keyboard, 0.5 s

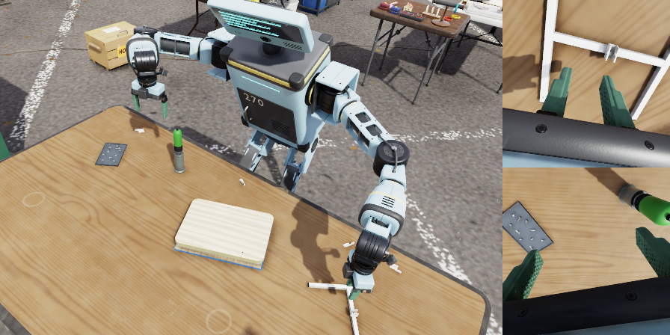R -328 837 1273, 0 100 0, 94 0 -34, 110. L 370 1002 633, 0 100 1, -2 1 -100, 34. Base. Camera 1094, 5 65 76, 100 -7 0

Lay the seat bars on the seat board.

L> f1 B 14 30 0.0
